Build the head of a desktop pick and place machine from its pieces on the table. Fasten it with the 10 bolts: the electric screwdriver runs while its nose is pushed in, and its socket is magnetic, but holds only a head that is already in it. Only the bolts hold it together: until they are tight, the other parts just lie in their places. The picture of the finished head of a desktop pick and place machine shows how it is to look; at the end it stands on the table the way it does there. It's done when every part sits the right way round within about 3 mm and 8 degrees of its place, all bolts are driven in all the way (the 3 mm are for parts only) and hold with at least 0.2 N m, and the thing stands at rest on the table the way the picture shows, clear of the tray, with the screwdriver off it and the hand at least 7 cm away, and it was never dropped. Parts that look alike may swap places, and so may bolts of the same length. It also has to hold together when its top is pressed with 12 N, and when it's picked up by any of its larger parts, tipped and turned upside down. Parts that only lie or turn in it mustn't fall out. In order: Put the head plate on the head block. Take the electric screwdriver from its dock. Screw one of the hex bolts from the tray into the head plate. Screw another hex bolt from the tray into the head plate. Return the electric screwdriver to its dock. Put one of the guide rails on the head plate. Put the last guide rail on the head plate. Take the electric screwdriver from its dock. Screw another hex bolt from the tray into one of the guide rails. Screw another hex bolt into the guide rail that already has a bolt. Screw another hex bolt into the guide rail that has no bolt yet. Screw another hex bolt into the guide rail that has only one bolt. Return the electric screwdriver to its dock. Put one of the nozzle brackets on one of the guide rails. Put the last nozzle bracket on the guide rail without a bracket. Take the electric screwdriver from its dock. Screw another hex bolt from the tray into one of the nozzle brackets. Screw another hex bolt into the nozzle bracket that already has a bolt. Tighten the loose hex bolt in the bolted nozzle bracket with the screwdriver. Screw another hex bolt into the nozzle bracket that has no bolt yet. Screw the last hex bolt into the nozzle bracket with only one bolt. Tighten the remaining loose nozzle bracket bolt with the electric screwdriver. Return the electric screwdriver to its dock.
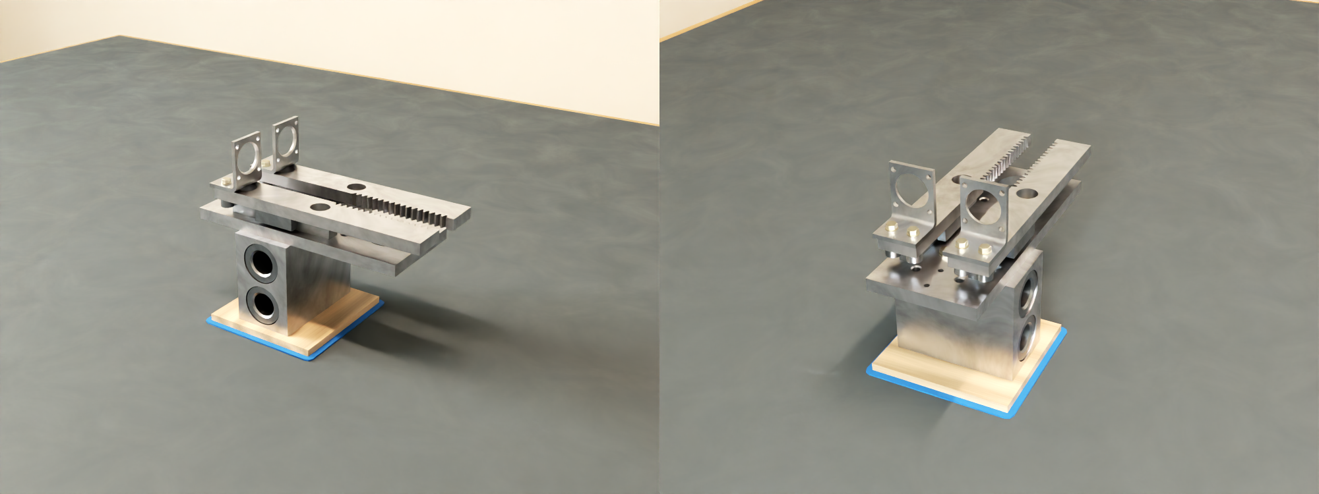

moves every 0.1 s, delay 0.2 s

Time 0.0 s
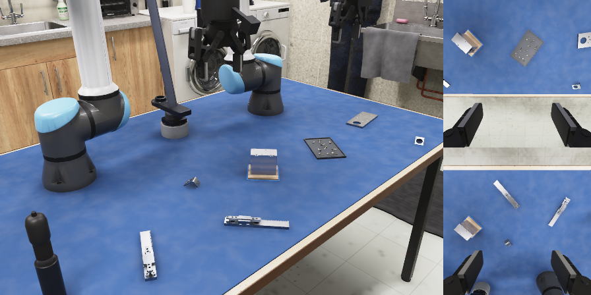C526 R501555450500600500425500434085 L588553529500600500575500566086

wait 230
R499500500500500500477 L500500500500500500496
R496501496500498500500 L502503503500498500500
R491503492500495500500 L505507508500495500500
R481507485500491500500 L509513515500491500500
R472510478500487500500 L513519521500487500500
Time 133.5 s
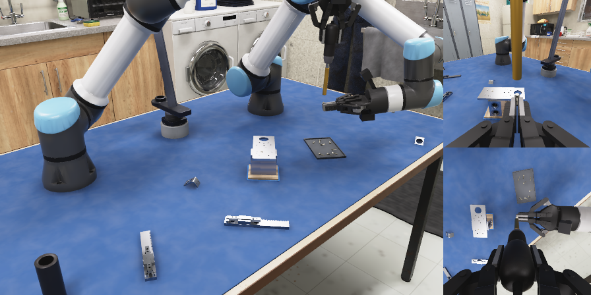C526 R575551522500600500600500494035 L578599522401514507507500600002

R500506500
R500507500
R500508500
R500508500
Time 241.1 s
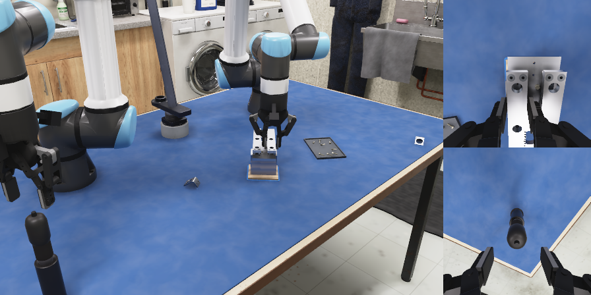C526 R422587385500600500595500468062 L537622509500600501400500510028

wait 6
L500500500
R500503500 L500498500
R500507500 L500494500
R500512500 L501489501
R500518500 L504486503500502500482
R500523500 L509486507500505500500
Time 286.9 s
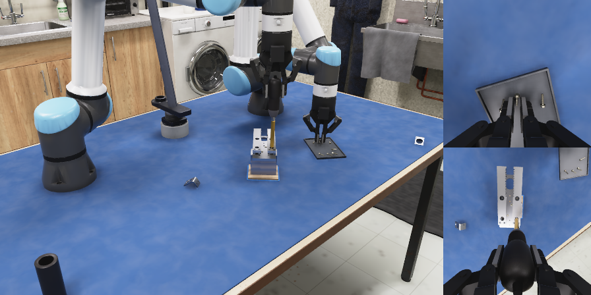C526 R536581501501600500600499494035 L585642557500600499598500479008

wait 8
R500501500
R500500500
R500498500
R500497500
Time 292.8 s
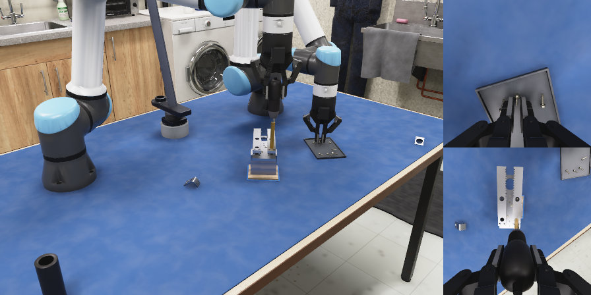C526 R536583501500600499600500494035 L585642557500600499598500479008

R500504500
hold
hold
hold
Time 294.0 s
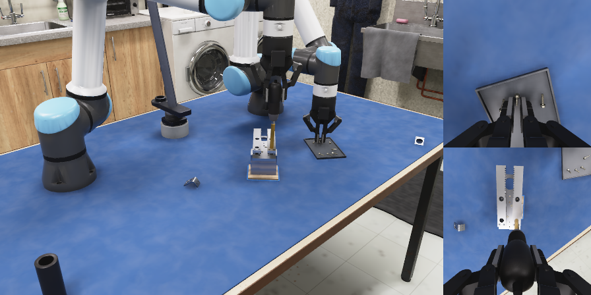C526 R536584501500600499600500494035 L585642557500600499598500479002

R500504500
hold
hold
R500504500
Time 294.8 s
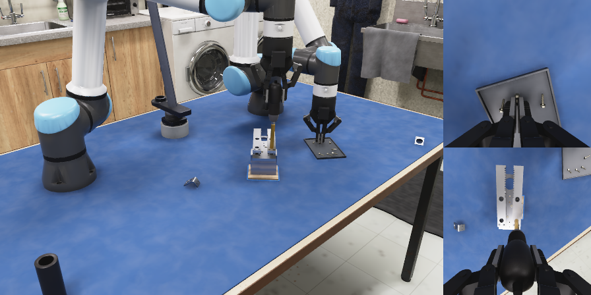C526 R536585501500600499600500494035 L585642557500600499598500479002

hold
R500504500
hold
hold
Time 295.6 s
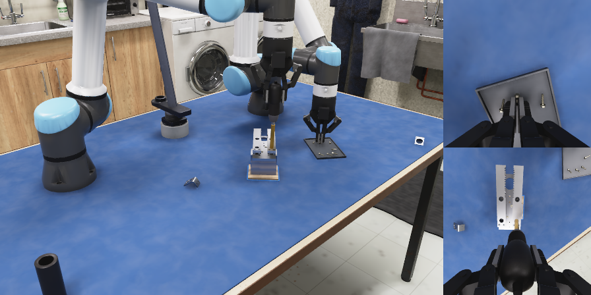C526 R536585501500600499600500494035 L585642557500600499598500479002

hold
R500504500
hold
hold
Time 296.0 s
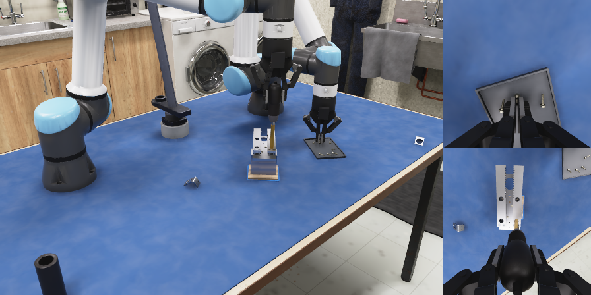C526 R536585501500600499600500494035 L585642557500600499598500479002

R500504500
hold
hold
R499504500
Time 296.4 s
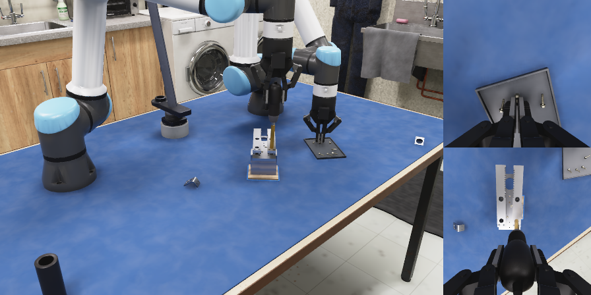C526 R536585501500600499600500494035 L585642557500600499598500479002

hold
R500504500
hold
R500505500
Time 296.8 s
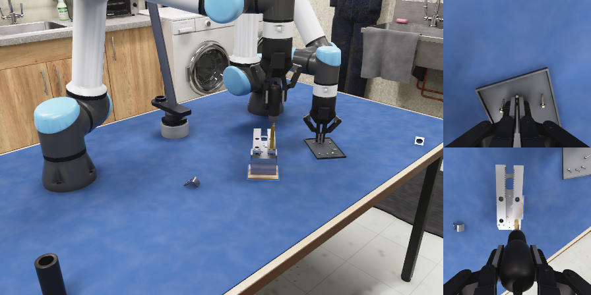C526 R536585501500600499600500494035 L585642557500600499598500479002

hold
hold
hold
hold
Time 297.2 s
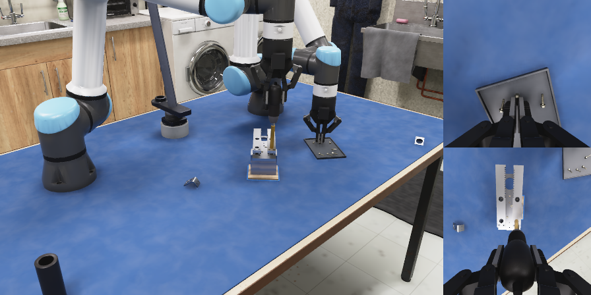C526 R536586501500600499600500494035 L585642557500600499598500479002

hold
R500505500
hold
hold
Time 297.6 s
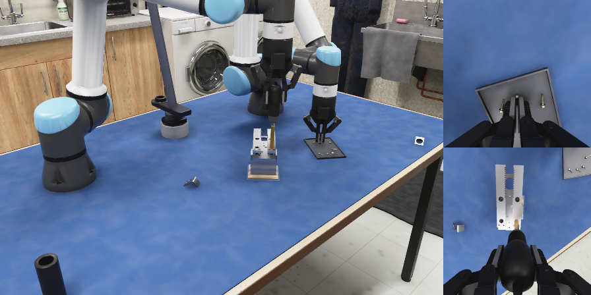C526 R536586501500600499600500494035 L585642557500600499598500479002

hold
hold
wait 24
L500500500
L500498500
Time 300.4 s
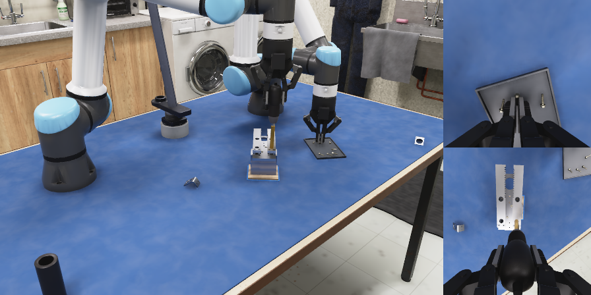C526 R536586501500600499600500494035 L585642557500600499598500479002

L500495500
L500489499
L500485499501499501500
L500483497503497502500
L500484495505495504500
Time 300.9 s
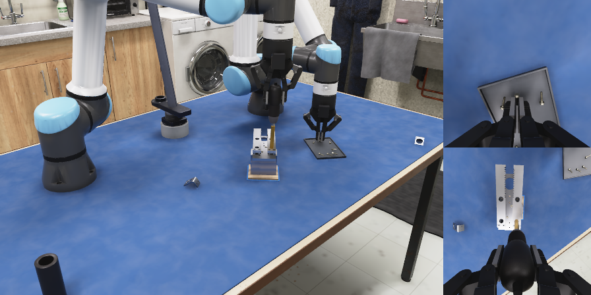C526 R536586501500600499600500494035 L585639557500600499598500480002

L500487494508492506500
L500489492510490507500
L499490491510489508500
L499490491510489508500
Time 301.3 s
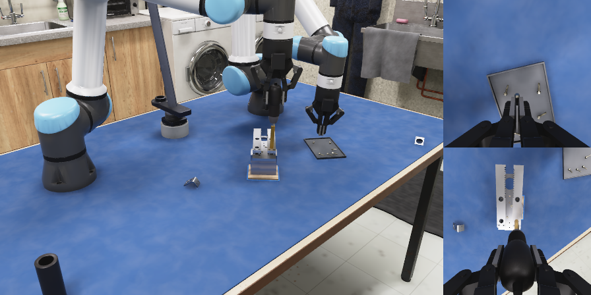C526 R536586501500600499600500494035 L585632555493599508599507489002

L500491491511489508500
L500491490511488509500
L499491490510488509500
L499491491510489508500
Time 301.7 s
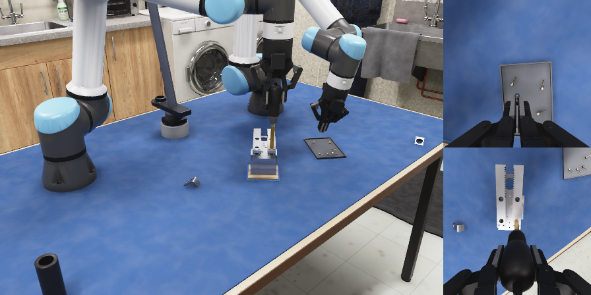C526 R536586501500600499600500494035 L584628550480596521598519508002

L500490491511489508500
L500490491511489509500
L500490490510488509500
L500491490510488509500
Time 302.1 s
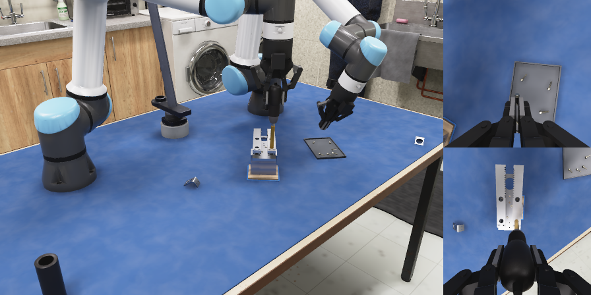C526 R536586501500600499600500494035 L584623546464588531592527528002

L500491490511489509500
L500491490511489509500
L500490490510488509500
L500490490510488509500
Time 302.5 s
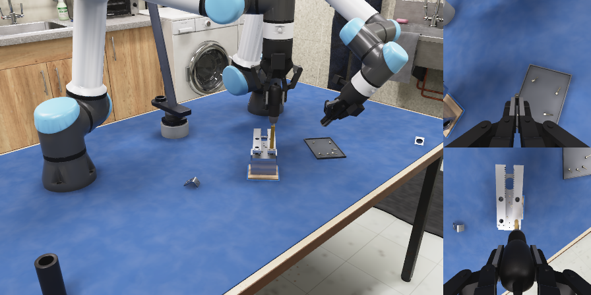C526 R536586501500600499600500494035 L584619542448577536581532548002

L499491490511489508500
L499491490511489508500
L500490490510488509500
L500490490510488509500
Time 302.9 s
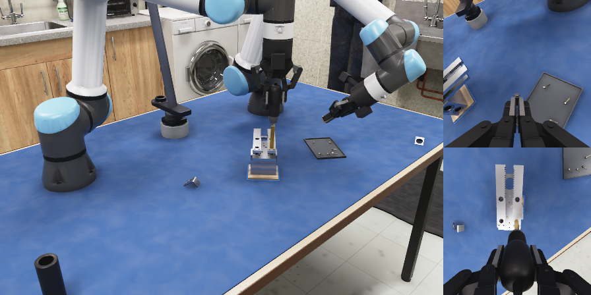C526 R536586501500600499600500494035 L583614538433565537568531567002

L500490490511488509500
L500490490511489509500
L500491489510489509500
L500491489510488509500
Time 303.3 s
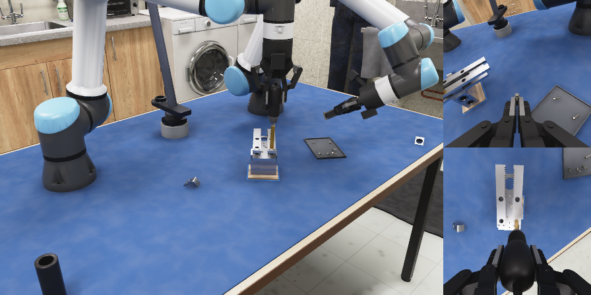C526 R536586501500600499600500494035 L583609533420550533551527582002

L500491490510488509500
L500490490510488509500
L500490490510488508500
L500490490510488508500
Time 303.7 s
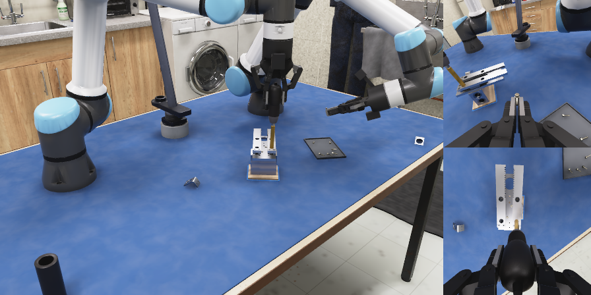C526 R536586501500600499600500494035 L583605529410535525533519593002

L499491490510489509500
L499491490510490508500
L497493492508491506500
L495496495505494505500
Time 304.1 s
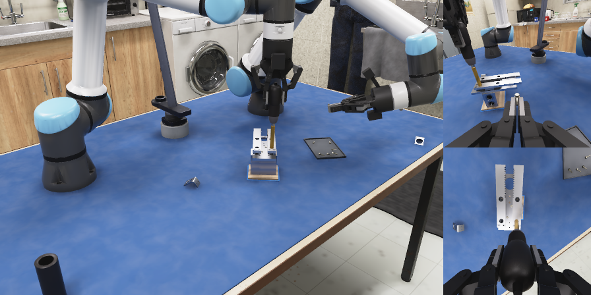C526 R536586501500600499600500494035 L583601524403521514515506599002

L492499498503496503500
L490501500
L492500500
L495501500
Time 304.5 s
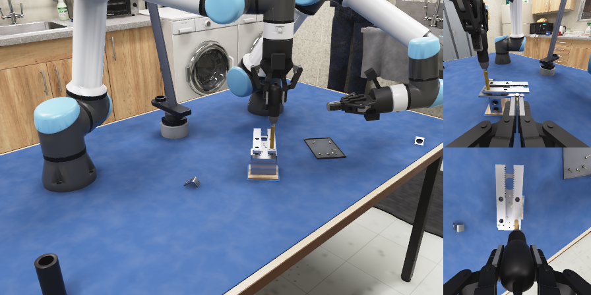C526 R536586501500600499600500494035 L580599522401515507507500600002

hold
hold
L500500500
hold
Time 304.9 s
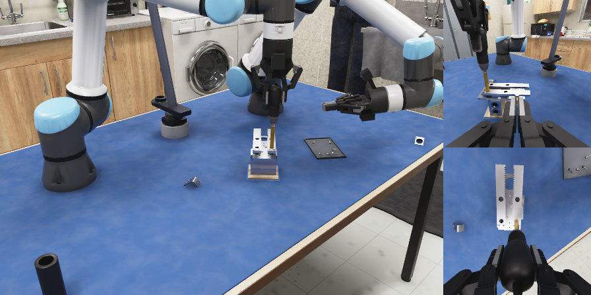C526 R536586501500600499600500494035 L578599522401515507507500600002

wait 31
R500504500
R500502500
R500499500
R500494500
R500487500
R500479501
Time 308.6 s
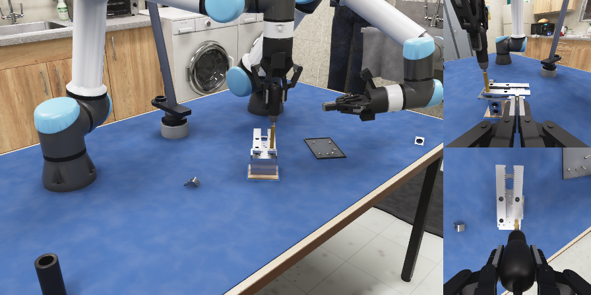C526 R536585501500600499600500494035 L578599522401515507507500600002

R502475502
R508476504
R516475508
R525474513
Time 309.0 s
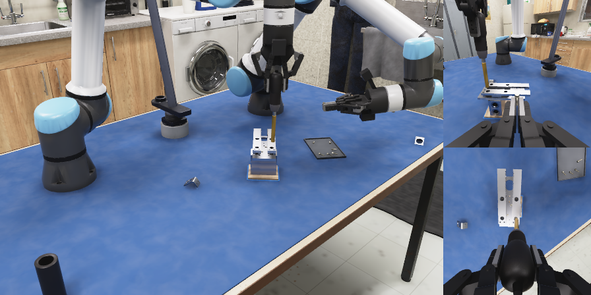C526 R538575502500600499600499494035 L578599522401515507507500600002

R531474516
R535475518501500500500
R537475519
R537475519
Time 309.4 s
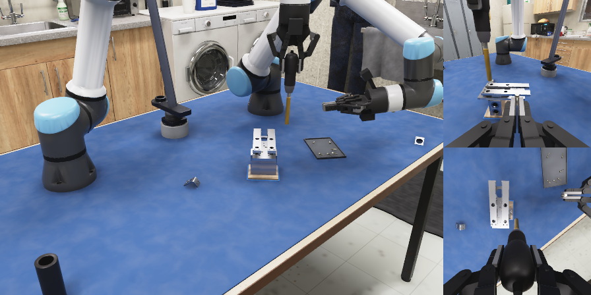C526 R551564509500600499600500494035 L578599522401515507507500600002

R537474519
R535475518
R533479516
R526485514501500500500
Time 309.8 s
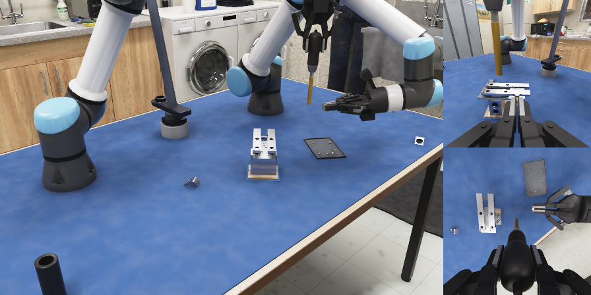C526 R567552517500600499600500494035 L578599522401515507507500600002

R518493510
R510500504
R504505501
R501504500
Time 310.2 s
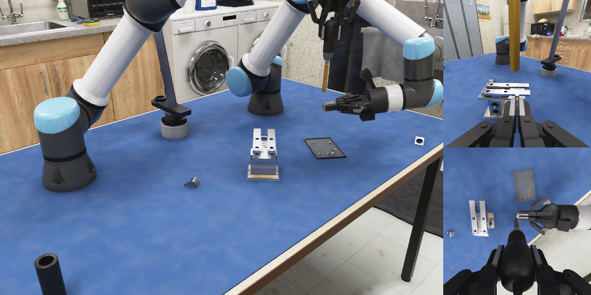C526 R575549522500600500600500494035 L578599522401515507507500600002

R500503500
hold
hold
hold
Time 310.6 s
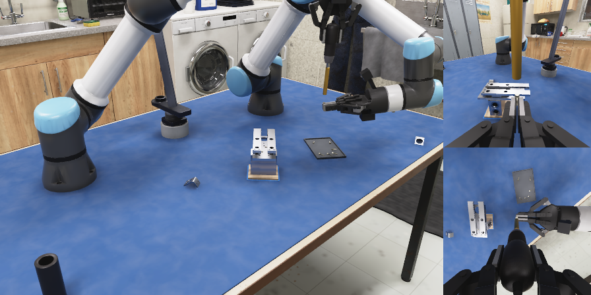C526 R575550522500600500600500494035 L578599522401515507507500600002

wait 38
R500499501
R500499502499500500500
R500502501
R500505500
R500506500
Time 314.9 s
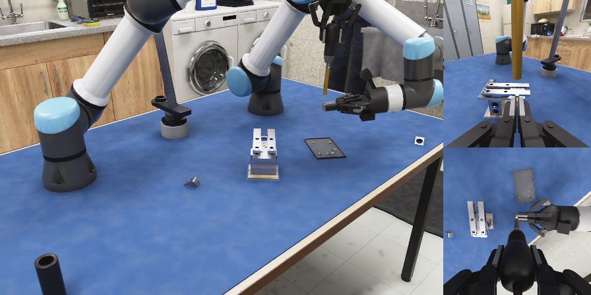C526 R575551522500600499600500494035 L578599522401515507507500600002

R500506500
R500507500
R500508500
R500507500
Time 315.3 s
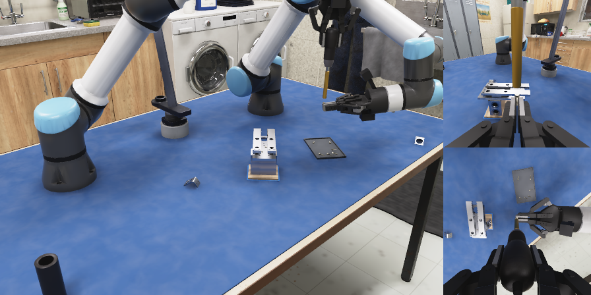C526 R576554522500600499600500494035 L578599522401515507507500600002

R500505500
R499504500
R500503500
R500505500
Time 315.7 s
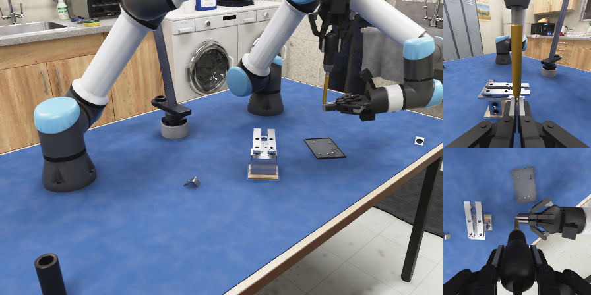C526 R575557522501600499600499494035 L578600522401515507507500600002

R500506500
R500505500
hold
R501502500
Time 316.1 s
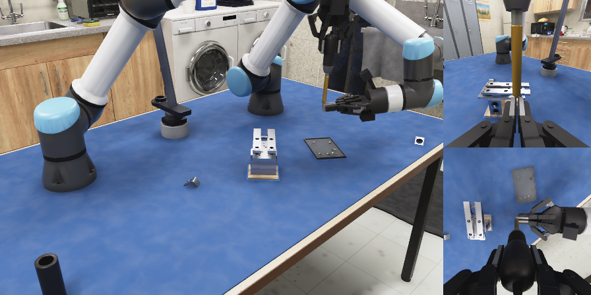C526 R575558522500600499600500494035 L578600522401515507507500600002

R500500500
R500500500
hold
hold
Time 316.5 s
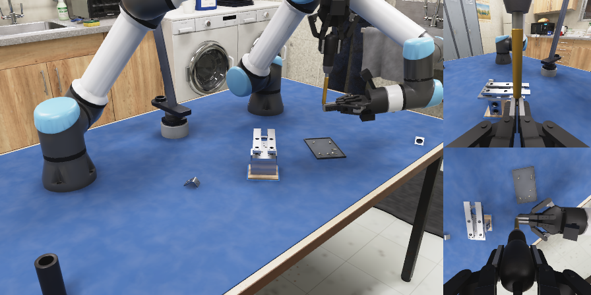C526 R575557522500600499600500494035 L578600522401515507507500600002

hold
hold
hold
hold
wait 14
